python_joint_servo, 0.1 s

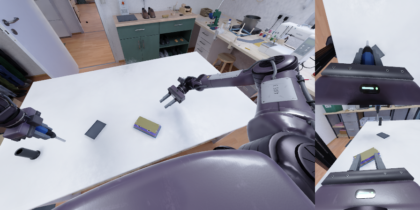R joints 93 54 -136 80 7 73 -123, 475 -186 145, -24 92 -31, 97 25 0, 40. L joints 127 67 -129 103 -83 13 32, 448 381 204, -1 -2 -100, 100 0 -1, 28. Torso joints 710. Base. Camera 125 -23 652, 56 -19 -81, -33 -95 0
right.servo_j([1.618, 0.939, -2.373, 1.396, 0.127, 1.275, -2.142])
right.gripper.move(0.040)
left.servo_j([2.215, 1.176, -2.251, 1.794, -1.444, 0.226, 0.556])
left.gripper.move(0.028)
torso.move(0.710)
base.move(0.000, 0.000, 0.000)

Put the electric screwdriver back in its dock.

right.servo_j([1.616, 0.939, -2.372, 1.395, 0.127, 1.275, -2.143])
left.servo_j([2.220, 1.213, -2.265, 1.659, -1.478, 0.214, 0.384])
left.gripper.move(0.000)
